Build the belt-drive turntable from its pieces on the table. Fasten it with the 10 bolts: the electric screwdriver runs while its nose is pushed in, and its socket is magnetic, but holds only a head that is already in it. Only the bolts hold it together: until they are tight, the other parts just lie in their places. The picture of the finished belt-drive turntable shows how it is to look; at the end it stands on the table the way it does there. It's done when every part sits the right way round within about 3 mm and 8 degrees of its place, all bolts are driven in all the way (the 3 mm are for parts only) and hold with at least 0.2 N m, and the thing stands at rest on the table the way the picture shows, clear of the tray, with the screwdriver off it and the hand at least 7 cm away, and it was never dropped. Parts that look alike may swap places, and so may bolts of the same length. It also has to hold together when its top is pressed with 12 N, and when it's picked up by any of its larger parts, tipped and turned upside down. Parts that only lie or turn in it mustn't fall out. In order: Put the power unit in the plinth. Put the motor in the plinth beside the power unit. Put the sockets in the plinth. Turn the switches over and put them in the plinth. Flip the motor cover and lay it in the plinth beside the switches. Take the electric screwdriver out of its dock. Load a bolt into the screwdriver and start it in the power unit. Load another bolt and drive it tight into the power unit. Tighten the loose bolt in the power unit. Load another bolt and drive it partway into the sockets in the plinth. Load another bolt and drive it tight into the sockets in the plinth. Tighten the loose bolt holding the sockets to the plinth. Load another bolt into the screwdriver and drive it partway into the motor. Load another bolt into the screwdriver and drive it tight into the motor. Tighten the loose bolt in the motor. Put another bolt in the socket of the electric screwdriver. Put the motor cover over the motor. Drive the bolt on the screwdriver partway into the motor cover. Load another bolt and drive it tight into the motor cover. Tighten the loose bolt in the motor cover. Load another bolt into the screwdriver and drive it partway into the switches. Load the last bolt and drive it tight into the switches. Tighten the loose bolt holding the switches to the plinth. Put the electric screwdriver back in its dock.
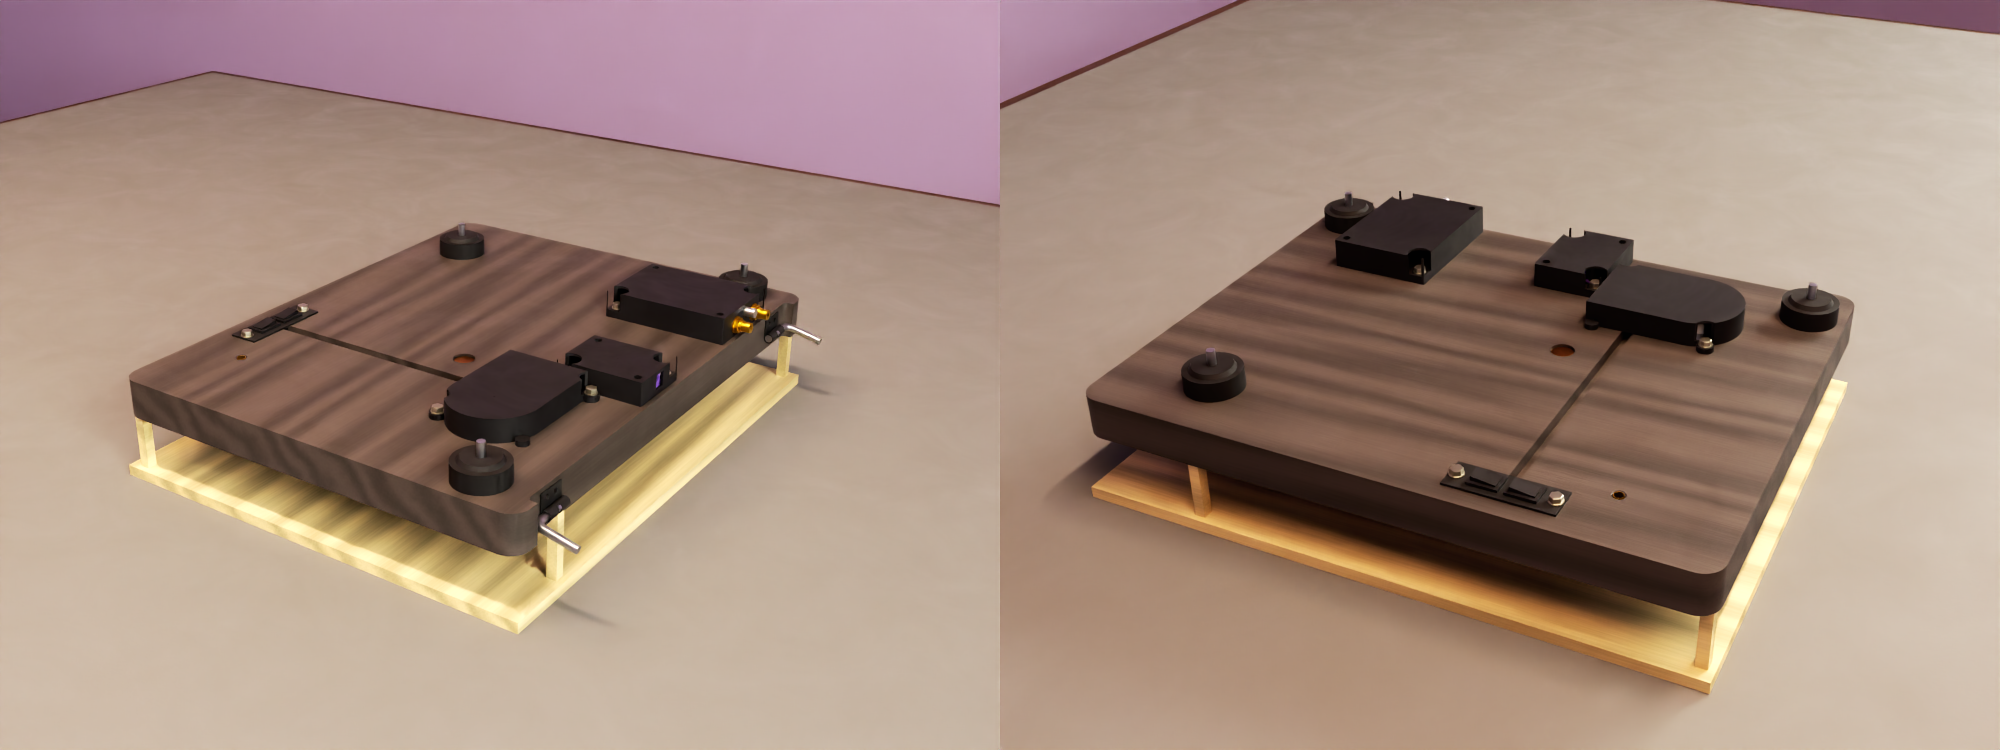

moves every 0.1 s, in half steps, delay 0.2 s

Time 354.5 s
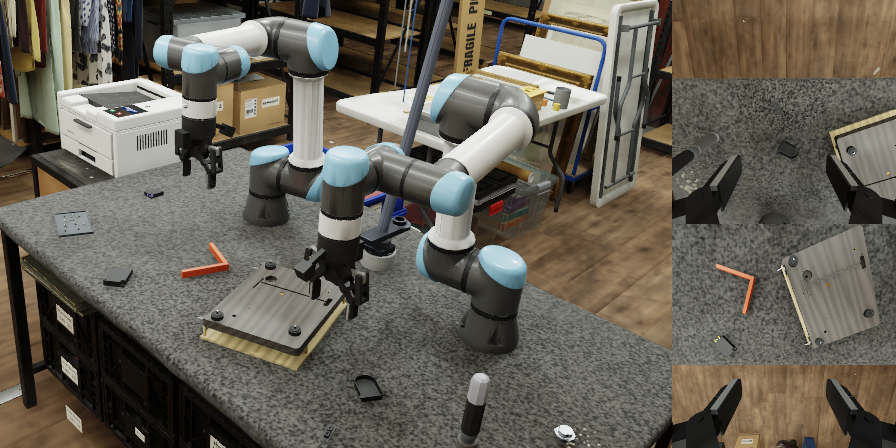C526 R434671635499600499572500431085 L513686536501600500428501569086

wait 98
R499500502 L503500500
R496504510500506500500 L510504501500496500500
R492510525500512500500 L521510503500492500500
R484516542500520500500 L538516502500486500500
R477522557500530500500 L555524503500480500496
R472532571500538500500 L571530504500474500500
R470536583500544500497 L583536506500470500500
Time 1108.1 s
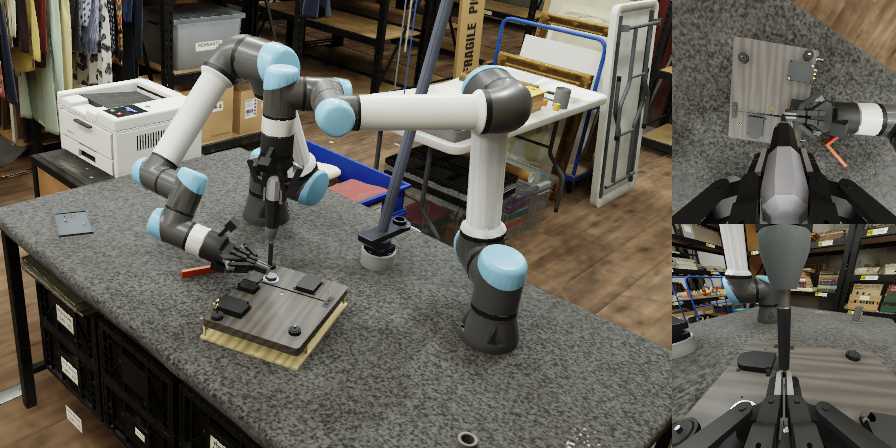C526 R474729642595523477477499403002 L477680642499600499403499523032

hold
L499498502
hold
L500498503
L502498501
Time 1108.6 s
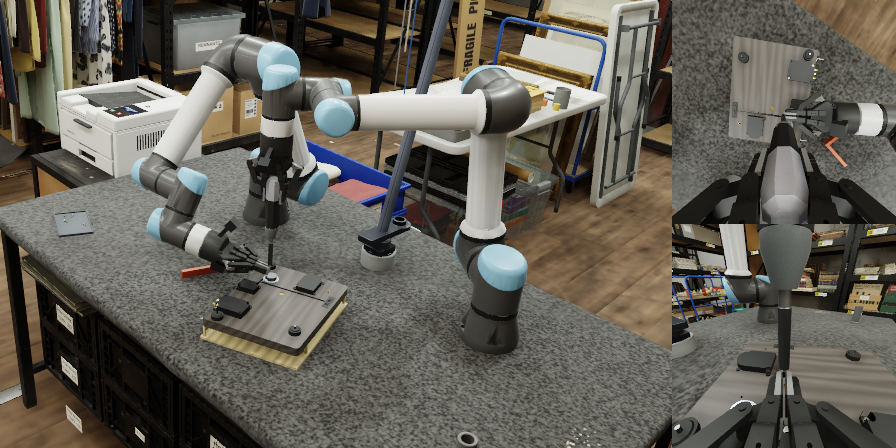C526 R474729642595523477477499403002 L477680642500600499403500523032

L503498500
L501498496
hold
L498500499
L499500502
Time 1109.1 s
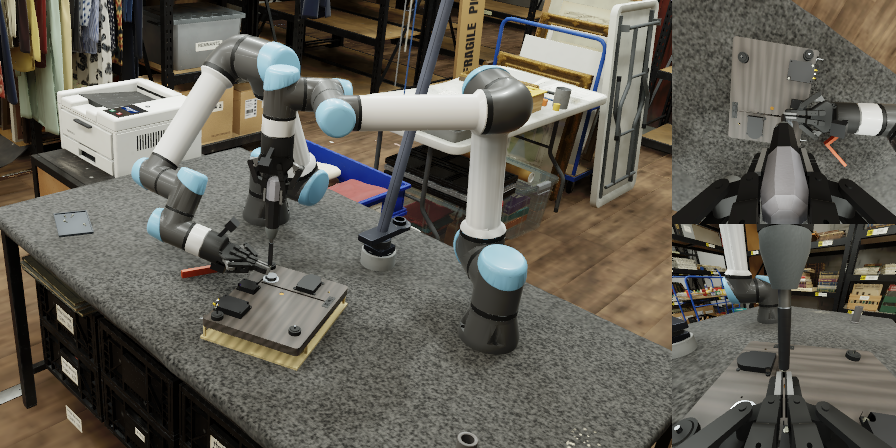C526 R474729642595523477477499403002 L477680642499600500403499523032

hold
L500498503
hold
L500500500500502500500
L498500499502532501500
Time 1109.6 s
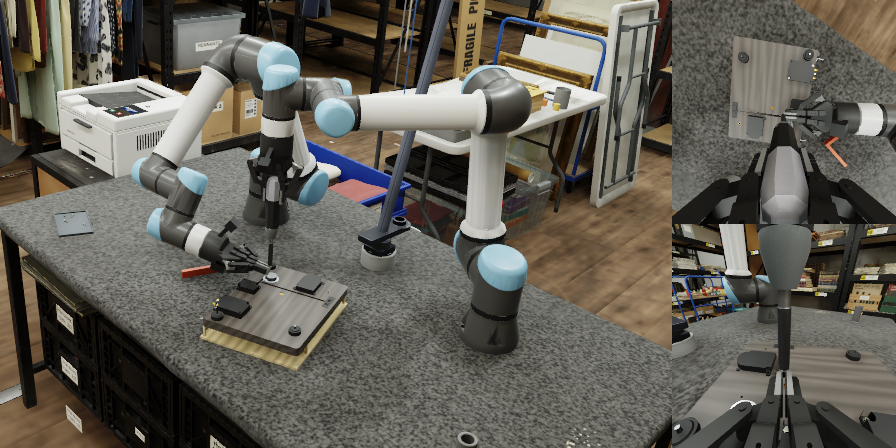C526 R474729642595523477477499403002 L477680642500600499403500523032

L500500500502568501500
L499498502500588500500
L499498502500596500500
L500500500502598501500
L500500500502598501500
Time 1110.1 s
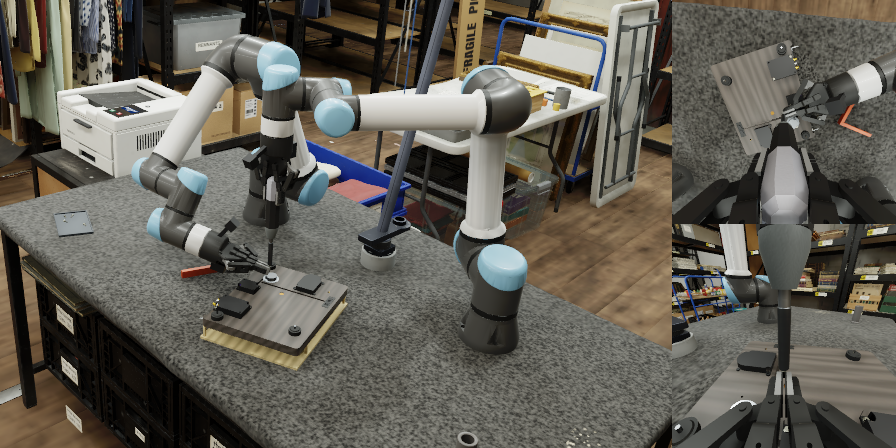C526 R474729642595523477477499403002 L477680642500600500429500570033

L499500502500598500500
L499502502500598500500
L500502500502590501500
L501502498502576501500
L500500500502528501500
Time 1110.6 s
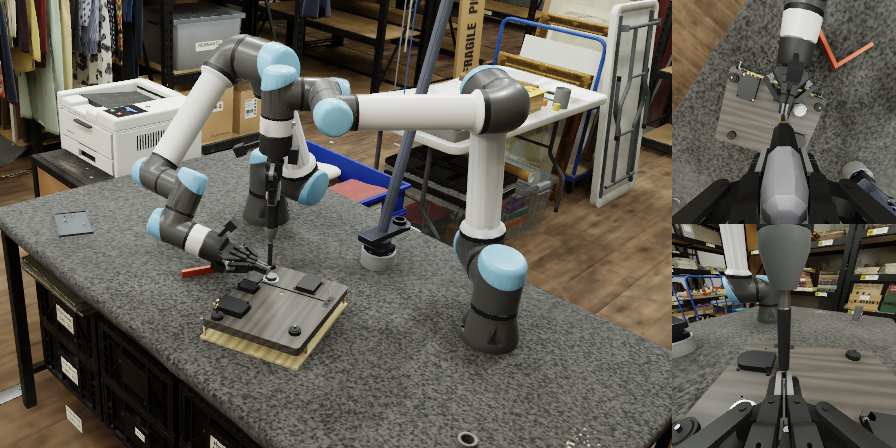C526 R474729642594523477477499403002 L477680642501600500514500599033

R500498500500500497500 L500500500500472500500
L500500500500440500500
L501500498502430501500
L500500500500436500500
L499500502500450500500
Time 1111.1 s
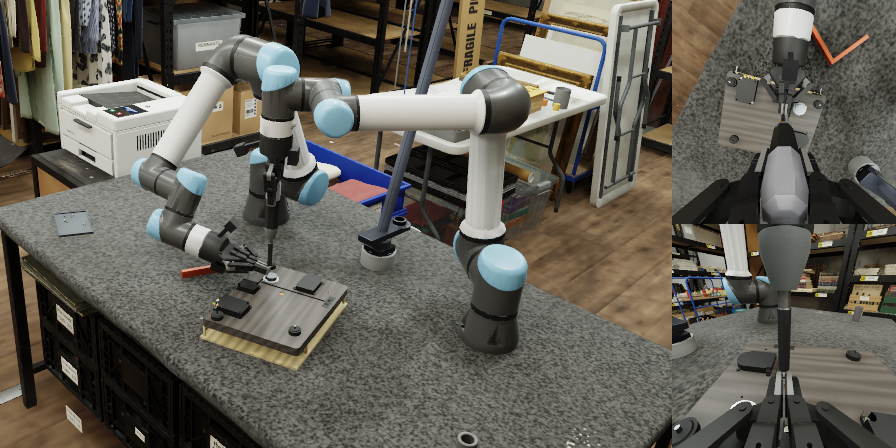C526 R474729642595522477477499403002 L477680642500600500507500600033

L500500500500470500500
hold
L500500500500498500500
hold
hold
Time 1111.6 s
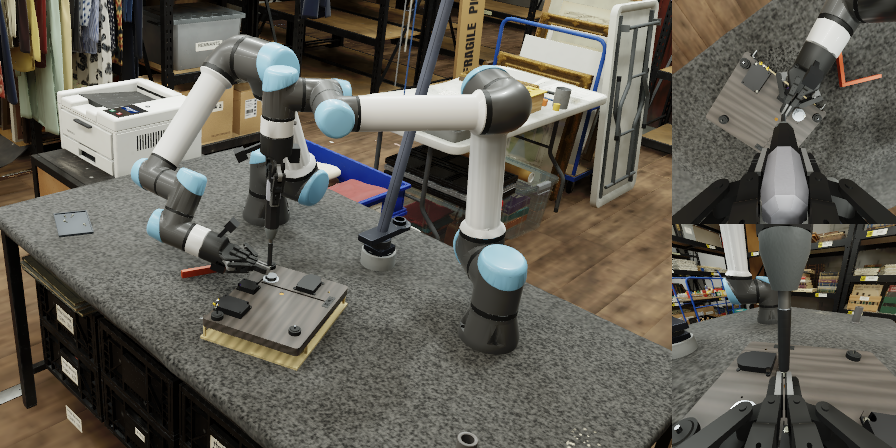C526 R474729642595522477477499403001 L477680642500600500475500597032

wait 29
L500498500
L500494500
L500494500500510500500
L500494500500522500500
L502496501500538500500
L502496501500552500500
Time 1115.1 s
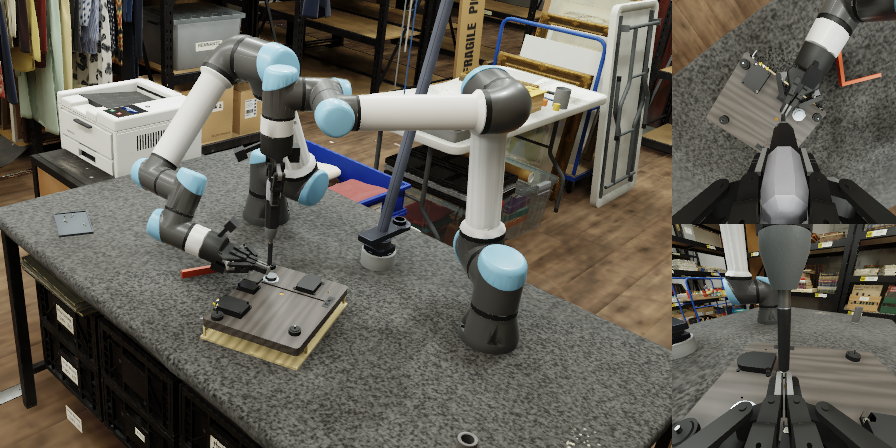C526 R474729642595522477477499403002 L477680642500600500478500598032

L500498500500540500500
hold
L501498498500502500500
L504498498
L501498498
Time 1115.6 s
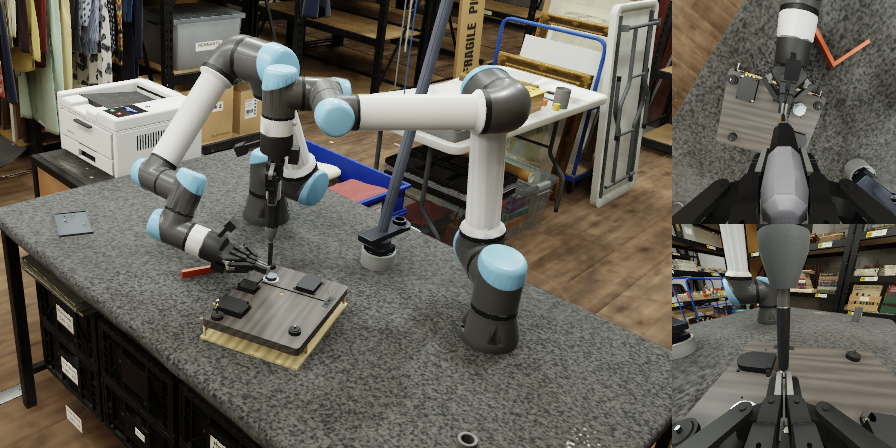C526 R474729642595522477477499403002 L477680642500600500509500600032

L498498499
L496498502
L497500503
hold
L502498501
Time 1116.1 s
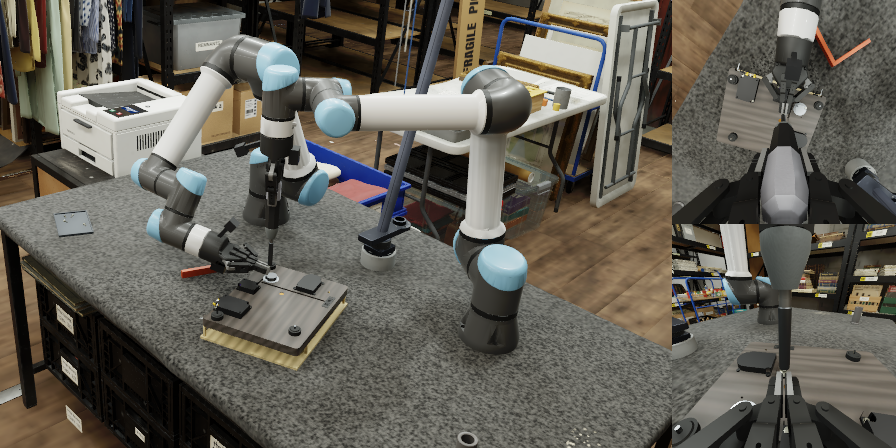C526 R474729642595522477477499403002 L477680642500600500509500600032

hold
hold
L501498498
L500498497
L498498499
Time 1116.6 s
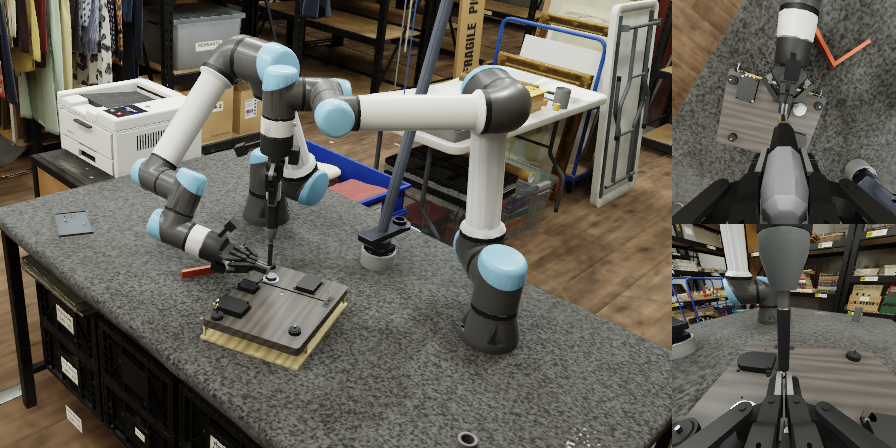C526 R474729642595522477477499403002 L477680642500600500509500600032

L499498502
hold
hold
hold
L500498500500504500500
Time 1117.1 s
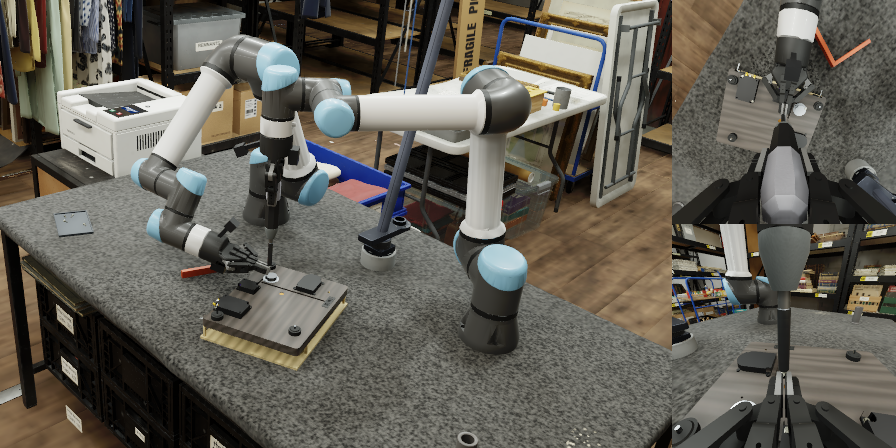C526 R474729642595522477477499403002 L477680642500600500509500600032

L500498500500532500500
L500498500500568500500
L500498500500588500500
L500498500500596500500
L500498500500598500500
L500498500500598500500
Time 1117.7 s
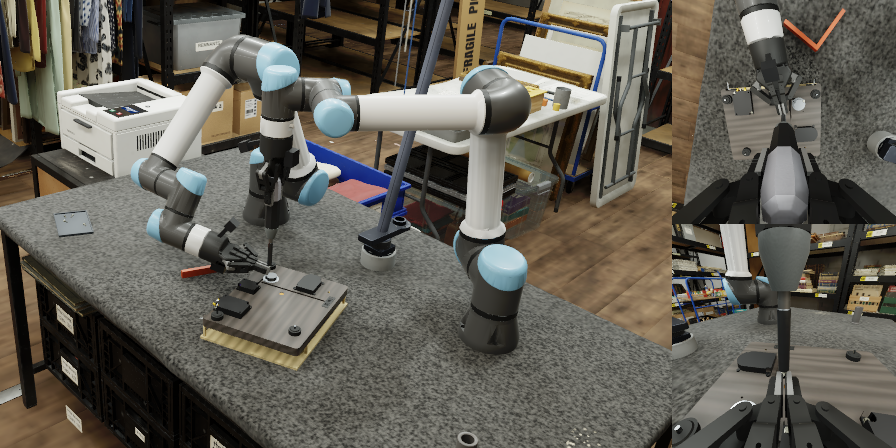C526 R474729642595522477477499403002 L477680642500600500543500590033

L500498500500588500500
L500500500500568500500
L500500500501520498500
L500500500501468498500
L502500501500440500500
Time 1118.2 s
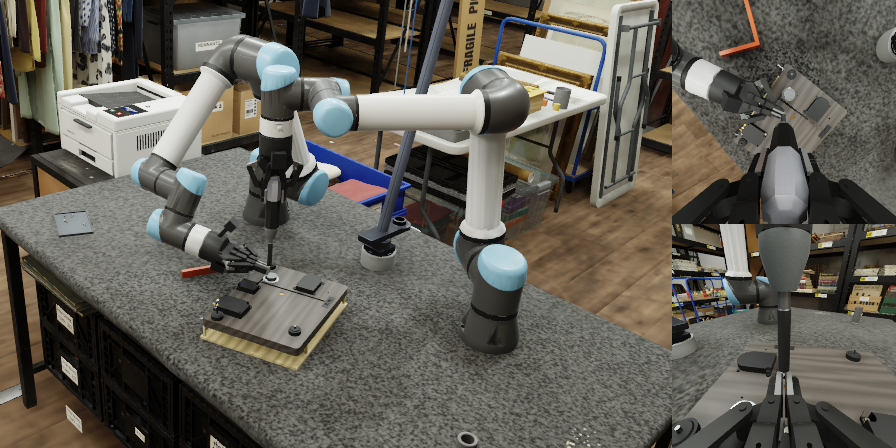C526 R474729642595522477477499403002 L477680642501600499598499519032

L502500501500430500500
L500500500501436498500
L500500500501450498500
L500498500500470500500
hold
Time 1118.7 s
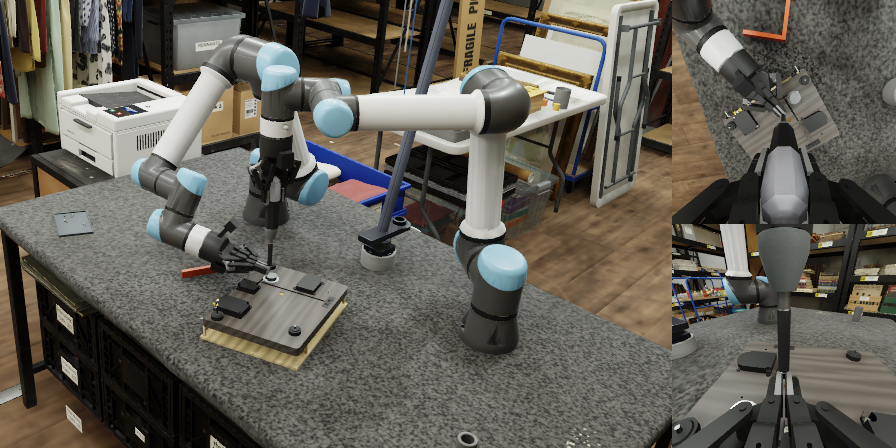C526 R474729642595522477477499403002 L477681642501600500578499563033

hold
L500500500
hold
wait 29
R500500500500500500505
hold
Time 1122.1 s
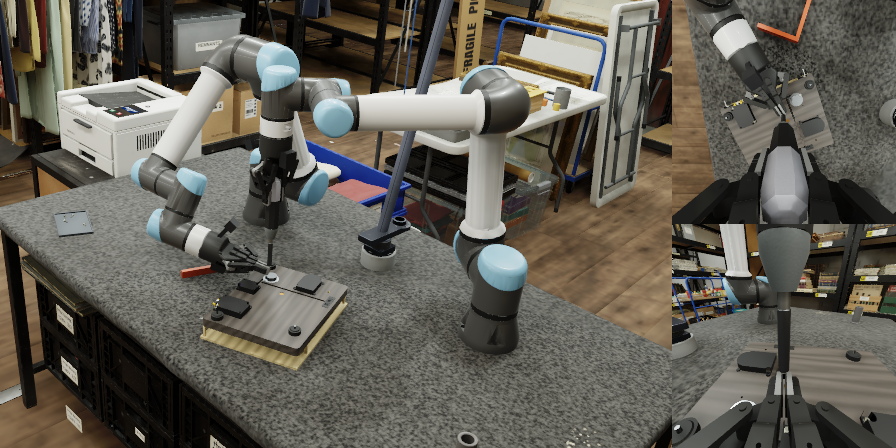C526 R474729642595522477477499403002 L477681642501600500569500573032

R500500500500500500495
hold
hold
hold
hold
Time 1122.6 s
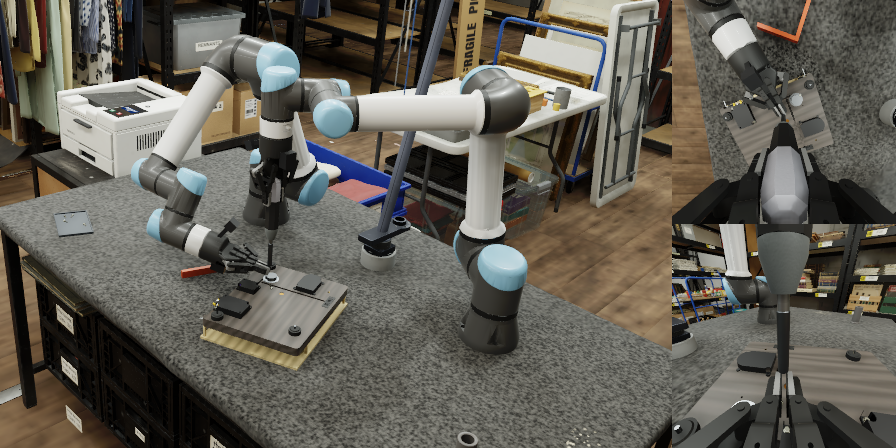C526 R474729642595522477477499403004 L477681642501600500569499573032

hold
L500496500
L500490500
L500480500
L500470500
L500462500
L500466500
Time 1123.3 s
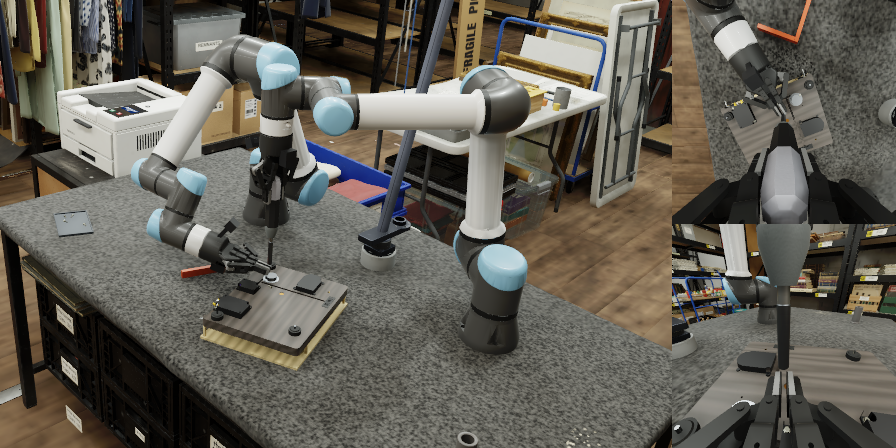C526 R474729642595522477477499403005 L477679642501600500569500573032

L499474502
L499486502
hold
hold
hold
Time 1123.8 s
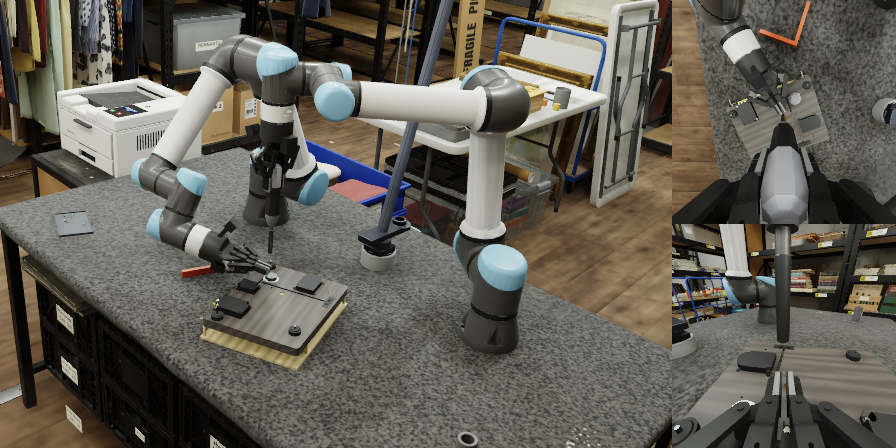C526 R474729642595522477477499403005 L477672642501600500569500573032

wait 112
L505496494500494500500
R497500503 L513498488500486500500
R493500502 L524498479500476500500
R490498502 L534498471500464500500
R489500504503500503500 L541500459500448500500
R486500504505502507503 L549502450500438500500
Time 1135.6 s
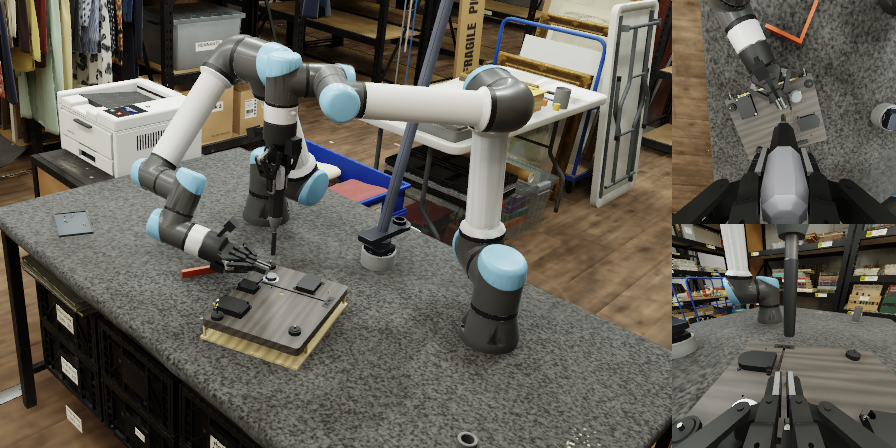C526 R474729643595522477476499403005 L480672640501600500561500579032

R489502504514504515500 L554502444498434499500
R496502505524508524504 L559500442498430499500
R503504505533512535500 L557500444498430499500
R510506506541516544500 L559500445498430499500
R513506503546522551500 L560500444498430499500
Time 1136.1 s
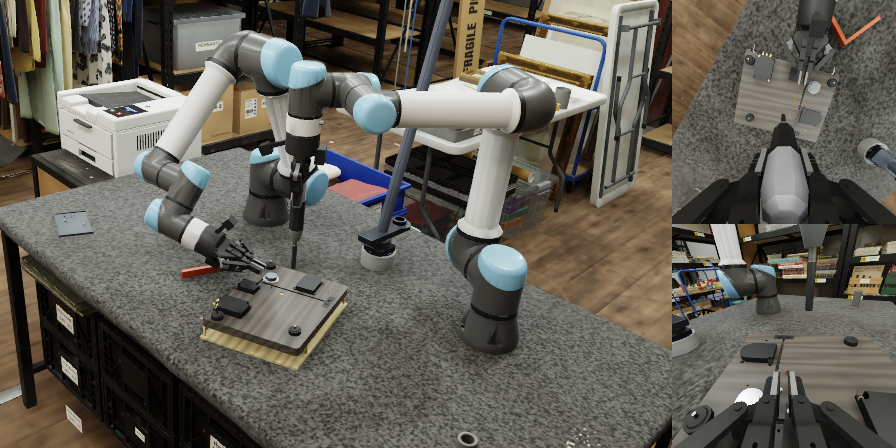C526 R471730644591535477473507404008 L494673626500600500506500600033

R513504503545528555500 L563500443500432500500
R513504503542532558500 L563500443500430500500
R514504505541536560503 L561500442498430499500
R513504503536538559500 L559500442498432499500
R513502503531538559500 L557500444498432499500
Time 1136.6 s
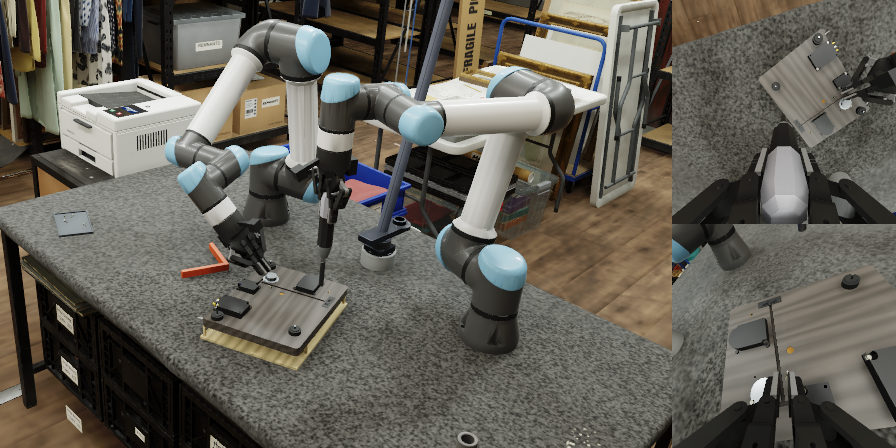C526 R474731645560578484445525420008 L511674610499600501442499582033

R510502504523536555500 L551500451498440499500
R509500502519532548500 L543502458500448500500
R509500502512522535500 L531500468500462500500
R507500501507514525500 L520498480498476499500
R504500501504508514500 L511494491498488499500
